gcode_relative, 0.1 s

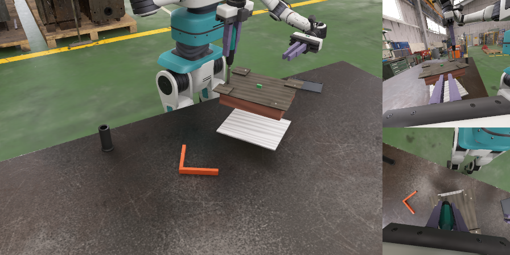R 374 -226 317, -8 1 -100, 9 100 0, 27. L 448 70 222, -1 -99 -14, -100 1 0, 13. Base. Camera 1045 -1125 802, -56 58 -59, 72 69 0

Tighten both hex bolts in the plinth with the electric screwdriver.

T1 G91 G1 X0.6 Y0.3 Z-0.1 A0.1 B0.1 C-7.3 S0.0
